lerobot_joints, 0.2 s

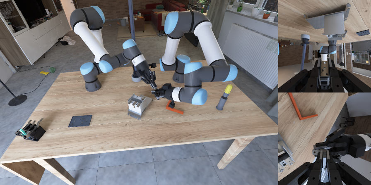R joints 39 9 113 164 90 89, 464 85 269, 52 44 -73, 56 47 68, 7. L joints 4 26 85 52 50 -159, 484 101 229, -70 -59 -40, 64 -77 0, 17. Camera 1102 -23 760, -76 2 -65, 8 100 -6
{"right_j1.pos": 39.2, "right_j2.pos": 8.7, "right_j3.pos": 113.0, "right_j4.pos": 163.9, "right_j5.pos": 89.6, "right_j6.pos": 89.4, "right_grip.pos": 8, "left_j1.pos": 4.0, "left_j2.pos": 25.7, "left_j3.pos": 84.7, "left_j4.pos": 51.8, "left_j5.pos": 50.4, "left_j6.pos": -159.1, "left_grip.pos": 20}

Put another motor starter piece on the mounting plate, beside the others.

{"right_j1.pos": 39.3, "right_j2.pos": 8.6, "right_j3.pos": 113.0, "right_j4.pos": 164.0, "right_j5.pos": 89.7, "right_j6.pos": 89.4, "right_grip.pos": 0, "left_j1.pos": 4.1, "left_j2.pos": 25.7, "left_j3.pos": 84.7, "left_j4.pos": 51.8, "left_j5.pos": 50.4, "left_j6.pos": -159.0, "left_grip.pos": 37}
